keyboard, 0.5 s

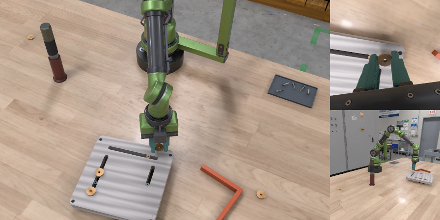R -11 877 594, 0 100 1, 99 -1 11, 24. Camera 957, 0 77 64, 100 -1 0

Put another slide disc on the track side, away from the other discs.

> a26 f24 s8 e5 x4
